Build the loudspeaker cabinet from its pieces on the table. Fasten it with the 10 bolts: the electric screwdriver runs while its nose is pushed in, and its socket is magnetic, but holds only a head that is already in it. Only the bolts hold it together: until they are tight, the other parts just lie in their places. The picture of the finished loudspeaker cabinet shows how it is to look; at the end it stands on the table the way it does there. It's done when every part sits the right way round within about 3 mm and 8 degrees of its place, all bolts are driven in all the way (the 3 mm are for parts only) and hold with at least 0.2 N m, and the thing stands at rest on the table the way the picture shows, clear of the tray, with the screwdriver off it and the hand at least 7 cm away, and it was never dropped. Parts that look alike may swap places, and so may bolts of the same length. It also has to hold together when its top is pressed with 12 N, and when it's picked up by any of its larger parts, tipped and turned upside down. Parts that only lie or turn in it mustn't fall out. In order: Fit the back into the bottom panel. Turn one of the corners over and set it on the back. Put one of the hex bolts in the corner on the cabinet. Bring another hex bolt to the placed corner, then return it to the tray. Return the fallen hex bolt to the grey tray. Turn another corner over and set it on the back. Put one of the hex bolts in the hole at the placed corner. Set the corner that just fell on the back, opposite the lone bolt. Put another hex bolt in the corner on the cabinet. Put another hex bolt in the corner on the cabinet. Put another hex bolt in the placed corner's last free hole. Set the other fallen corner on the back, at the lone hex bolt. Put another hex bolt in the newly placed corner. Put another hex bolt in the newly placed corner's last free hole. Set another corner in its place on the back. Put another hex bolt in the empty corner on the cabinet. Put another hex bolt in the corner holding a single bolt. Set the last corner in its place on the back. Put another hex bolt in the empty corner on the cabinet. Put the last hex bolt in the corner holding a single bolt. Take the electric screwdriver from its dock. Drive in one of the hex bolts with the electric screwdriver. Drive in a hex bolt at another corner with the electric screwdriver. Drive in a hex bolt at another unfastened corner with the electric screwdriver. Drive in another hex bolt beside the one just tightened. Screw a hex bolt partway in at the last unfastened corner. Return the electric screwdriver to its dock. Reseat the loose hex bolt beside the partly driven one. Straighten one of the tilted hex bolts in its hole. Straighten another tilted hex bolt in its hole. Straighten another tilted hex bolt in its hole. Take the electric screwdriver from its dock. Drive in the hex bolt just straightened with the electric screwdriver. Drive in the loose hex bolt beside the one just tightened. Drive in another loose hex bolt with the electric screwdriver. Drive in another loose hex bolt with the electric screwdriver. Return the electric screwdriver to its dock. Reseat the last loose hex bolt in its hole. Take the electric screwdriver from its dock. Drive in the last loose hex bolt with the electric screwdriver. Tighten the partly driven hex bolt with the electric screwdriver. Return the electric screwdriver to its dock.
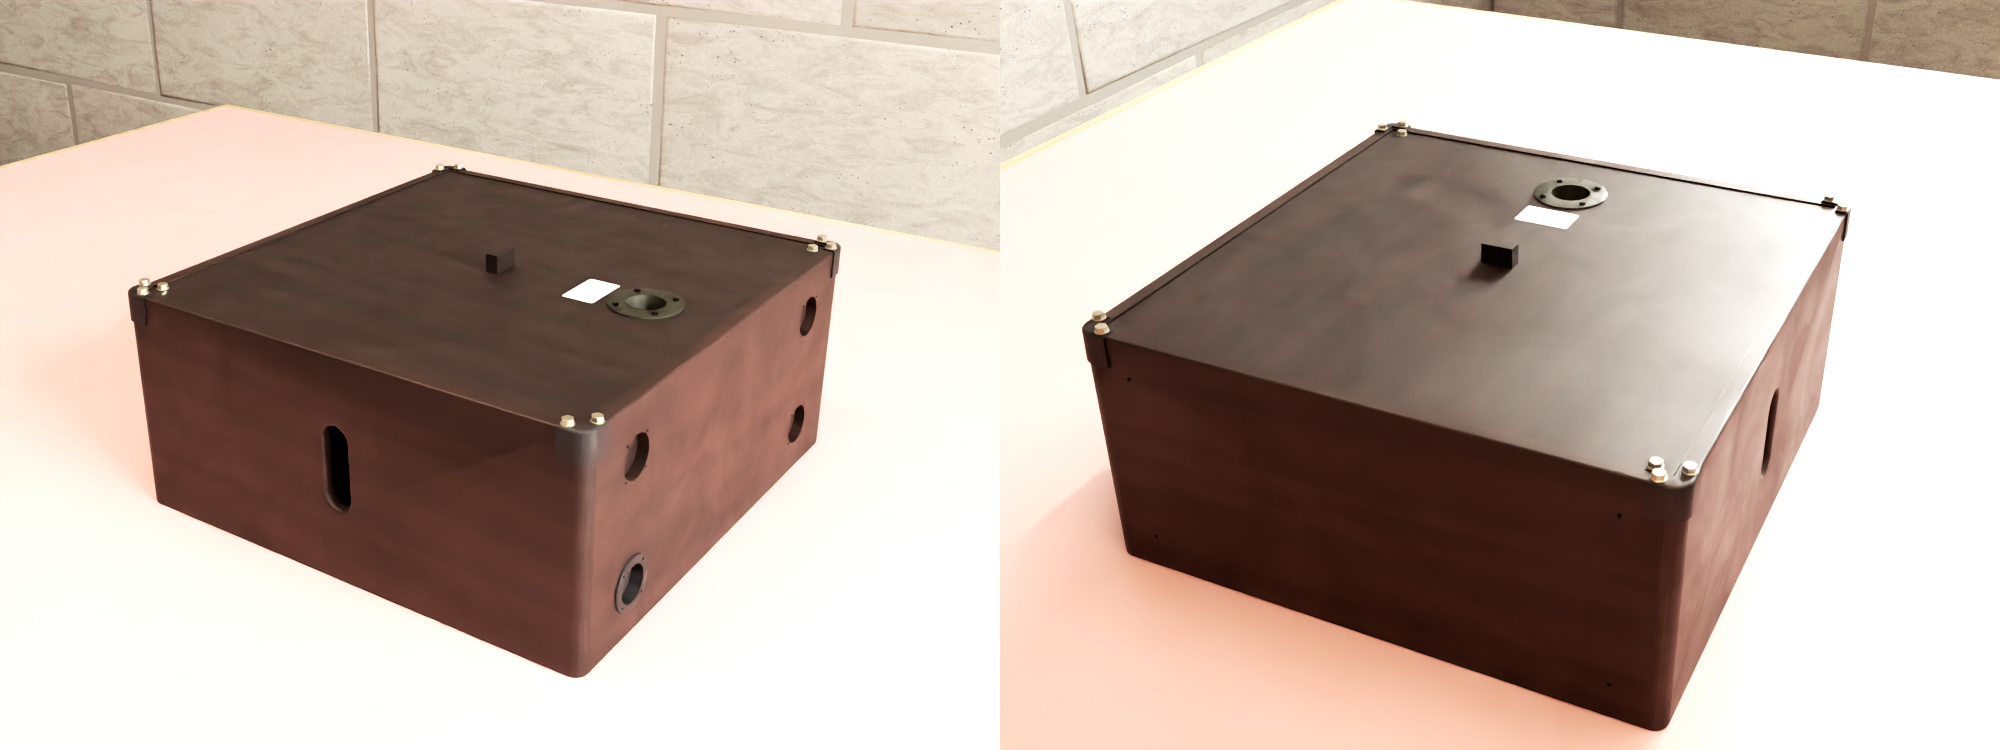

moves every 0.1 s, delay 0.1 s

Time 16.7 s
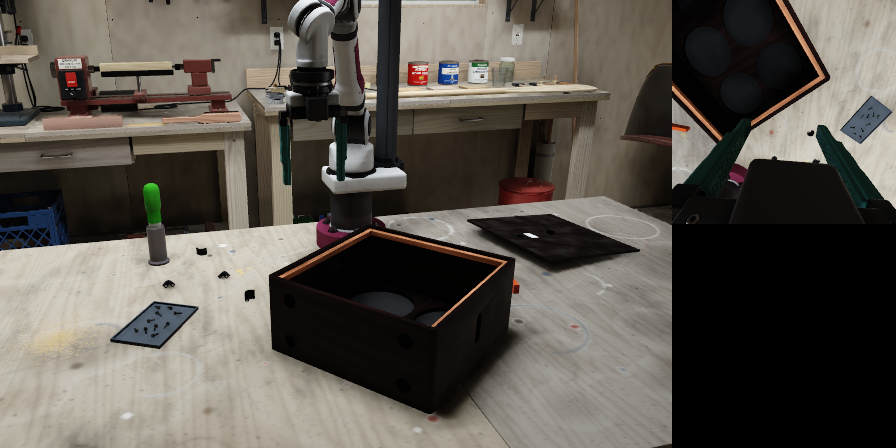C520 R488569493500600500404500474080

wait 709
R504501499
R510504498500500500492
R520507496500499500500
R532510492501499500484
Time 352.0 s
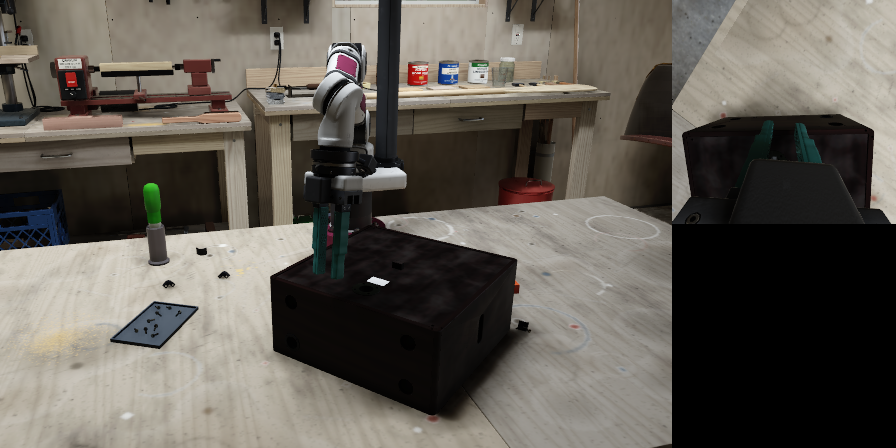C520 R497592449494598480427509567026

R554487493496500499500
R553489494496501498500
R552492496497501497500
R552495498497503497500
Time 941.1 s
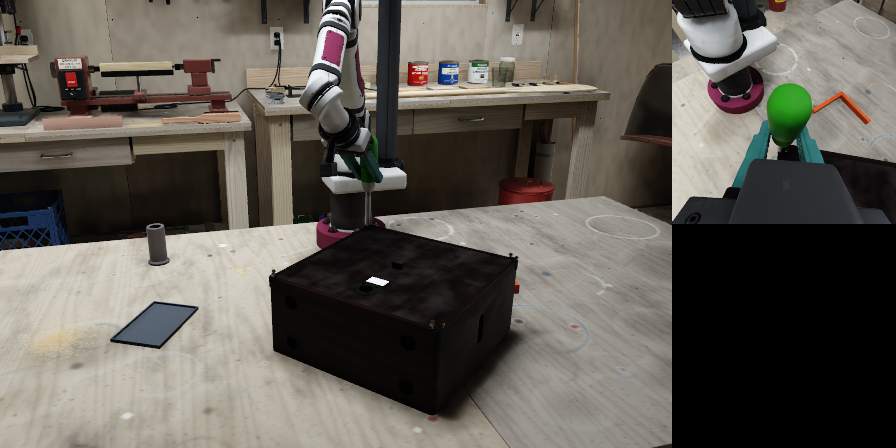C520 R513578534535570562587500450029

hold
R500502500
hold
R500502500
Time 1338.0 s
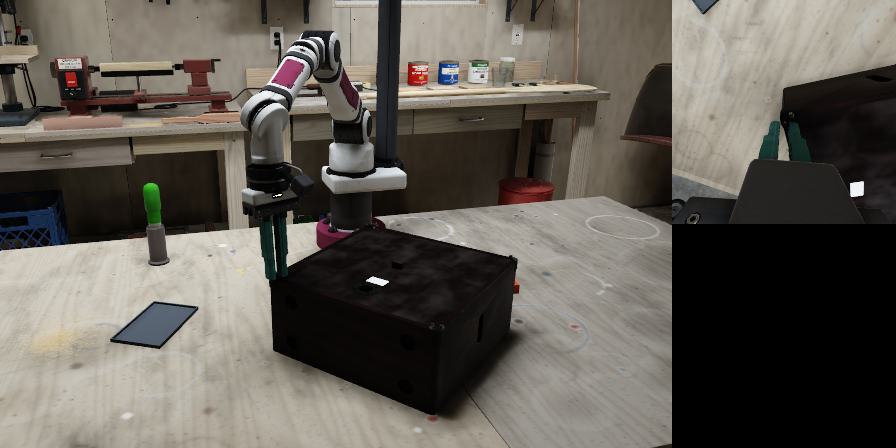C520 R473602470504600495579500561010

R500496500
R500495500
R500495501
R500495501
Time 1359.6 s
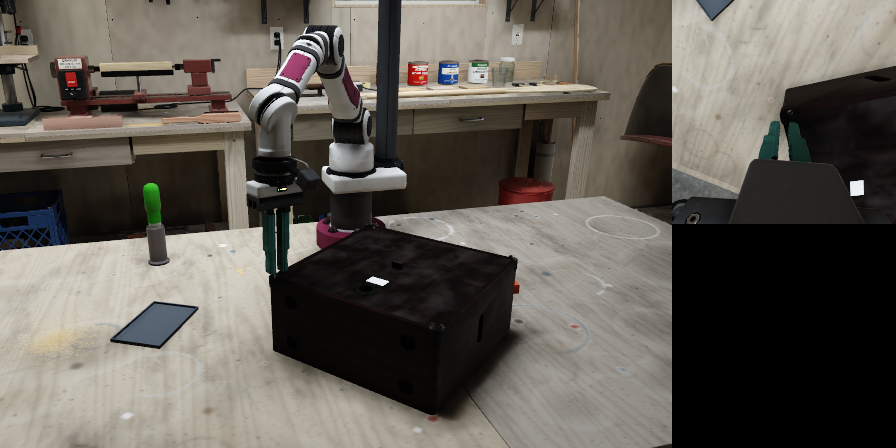C520 R473600470497600493580506560010

R500502500498502508500
R501503500499501505500
R500503499
hold
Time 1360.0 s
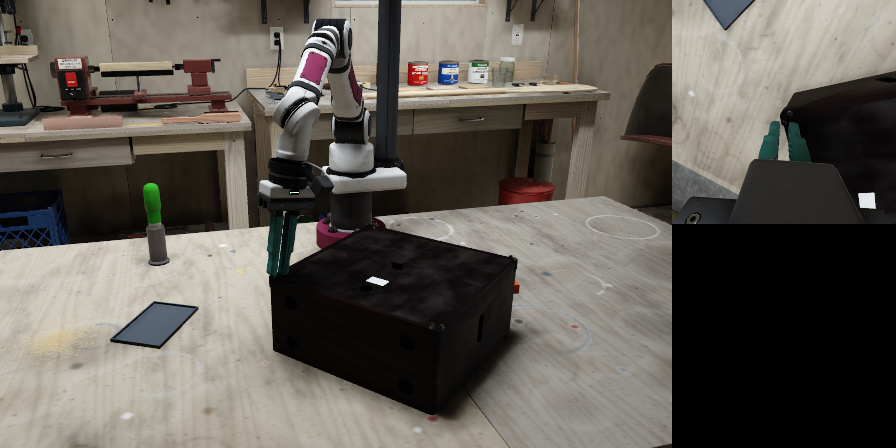C520 R473601470486598490580517558010

R500501500
R500501500
R500502500
hold
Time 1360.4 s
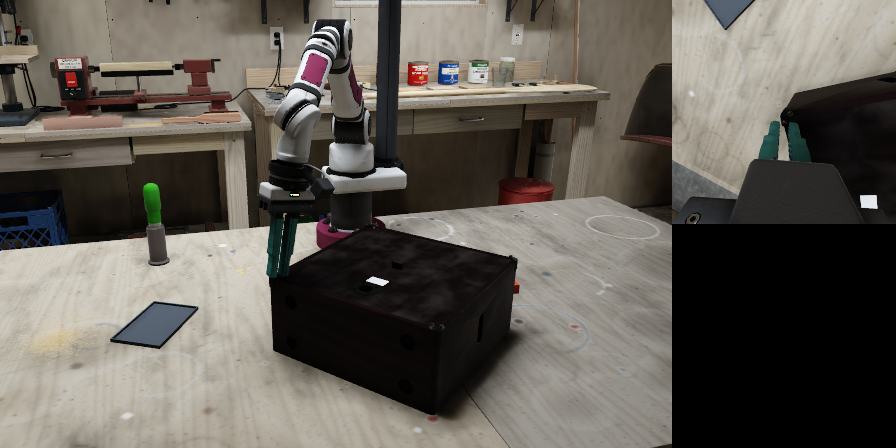C520 R473602470486598490580518558010

hold
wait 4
R499499500
hold
hold
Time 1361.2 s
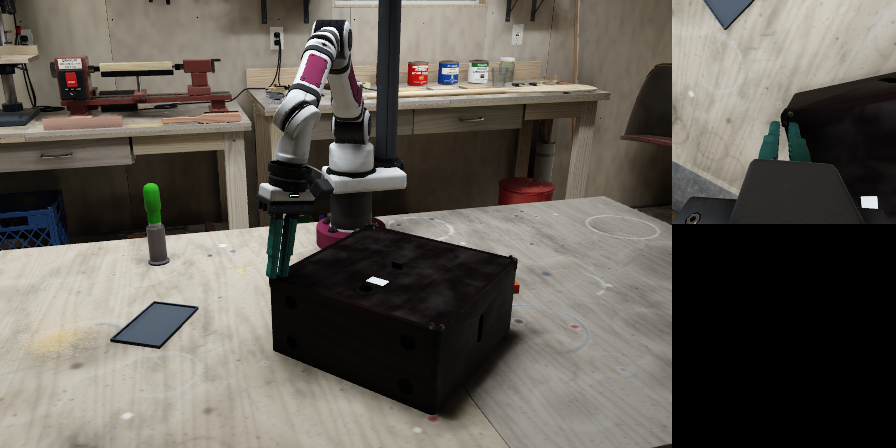C520 R473602470486598490580517558010

hold
hold
hold
R500500500500500500496
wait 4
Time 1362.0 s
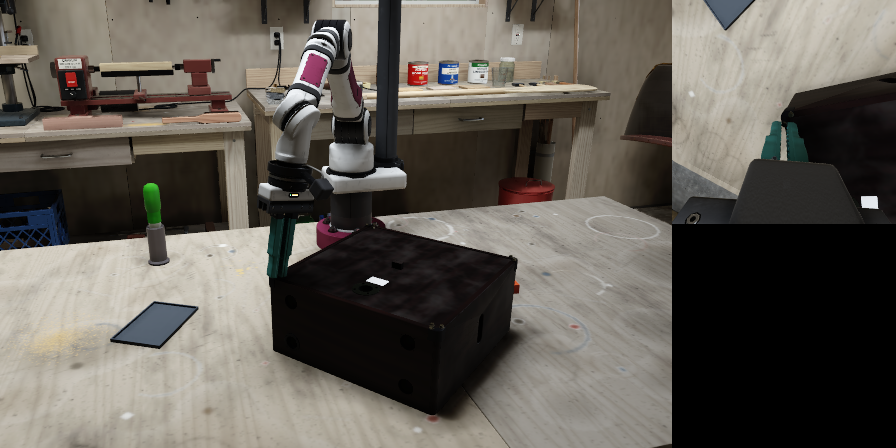C520 R473602470486598490580517558006

R500500500500500500497
hold
hold
R500500500500500500505
hold
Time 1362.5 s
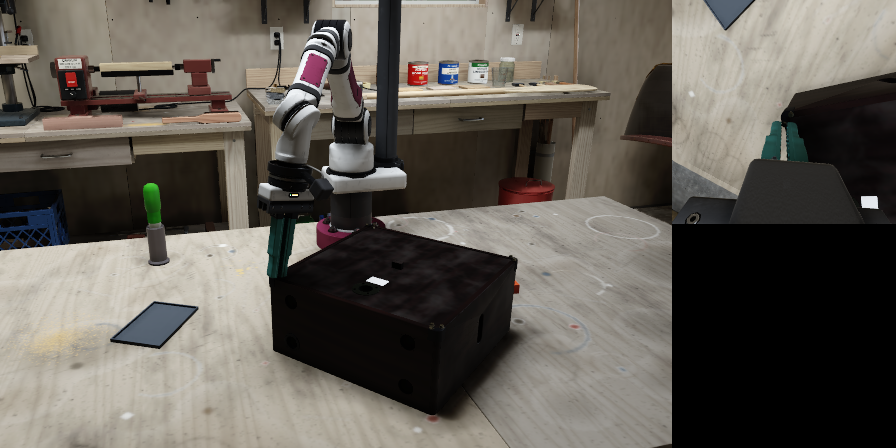C520 R473602470486598490580517558006

hold
hold
hold
hold
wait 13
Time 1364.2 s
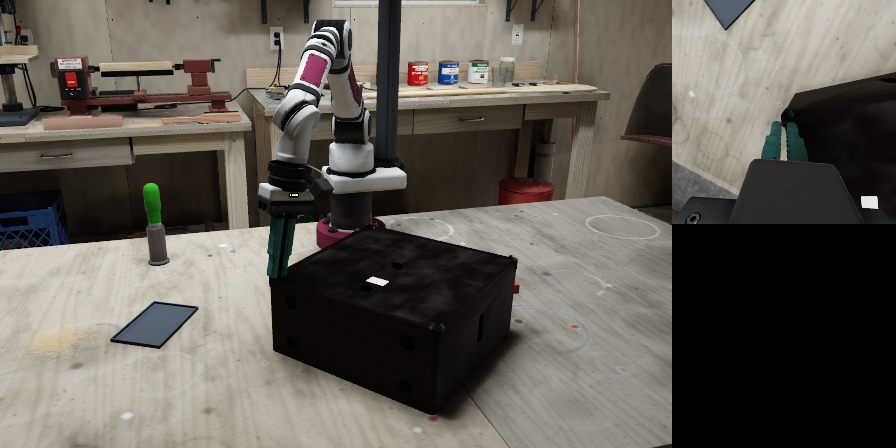C520 R473602470486598490580517558006

hold
hold
hold
hold
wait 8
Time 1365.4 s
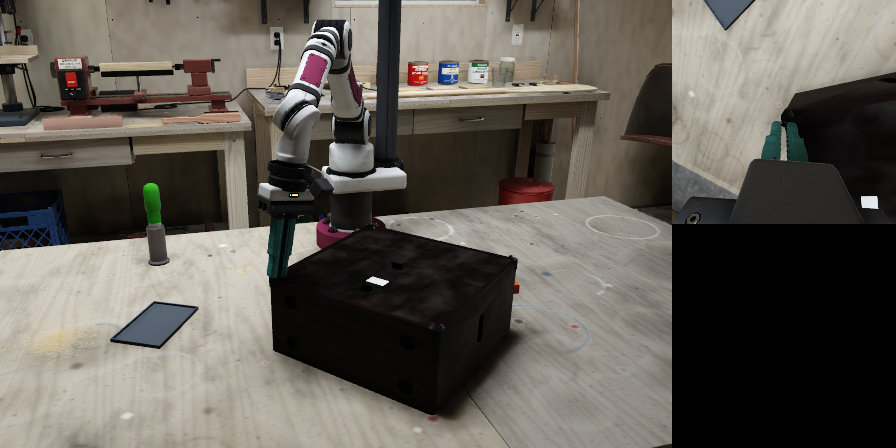C520 R473602470486598490580517558006

hold
hold
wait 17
R500499500
hold
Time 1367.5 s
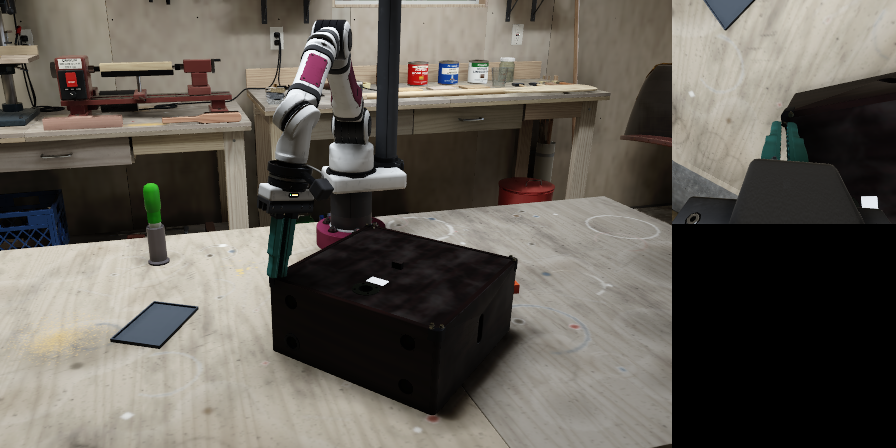C520 R473602470486598490580517558006

hold
R500500499500500499500
R500500499501500497500
R500500500501500496500
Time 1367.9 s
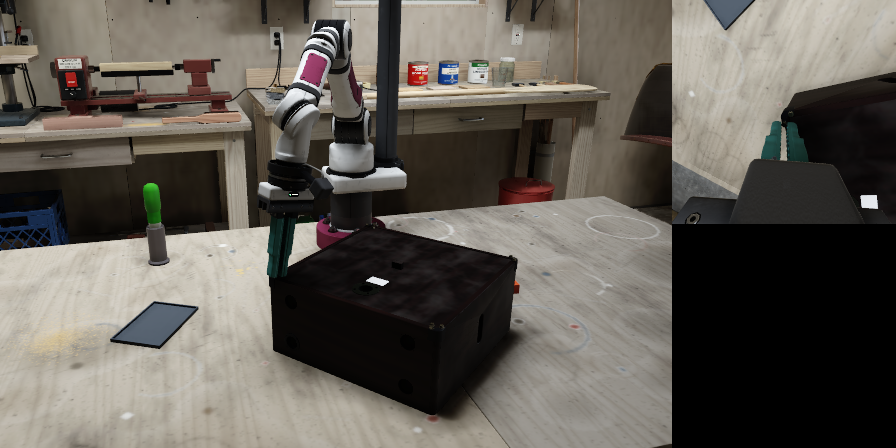C520 R473601470486599490580517558006

R500500500500500496500
R501500500501500496500
R500500500501500497500
R500500500501500497500
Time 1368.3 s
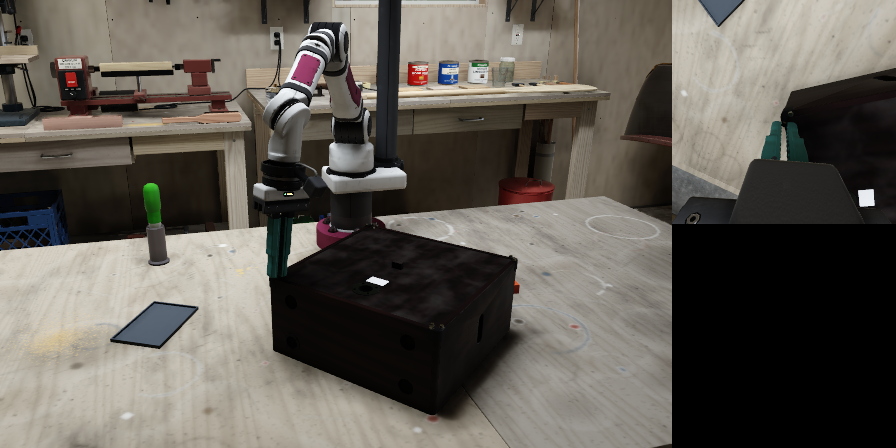C520 R473601470492599492581511558006

R500500500501500496500
R500500500501500496500
R500499500501500496500
R500499500501500497500
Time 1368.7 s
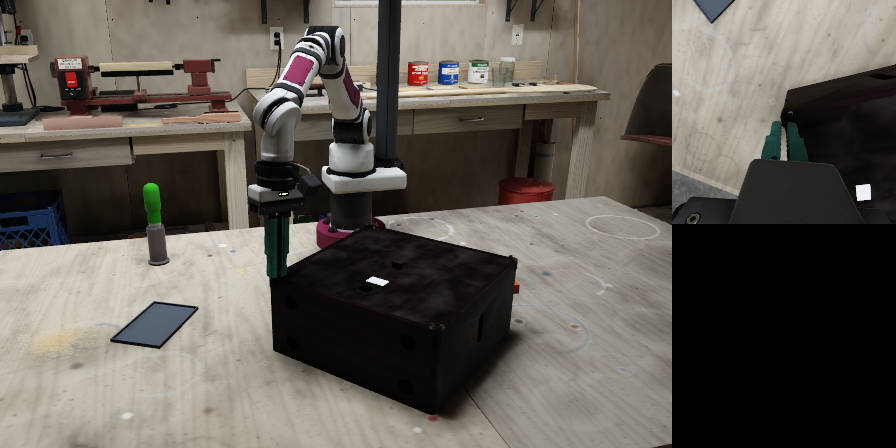C520 R473602470498600493581506558006

R500500500501500497500
hold
hold
hold
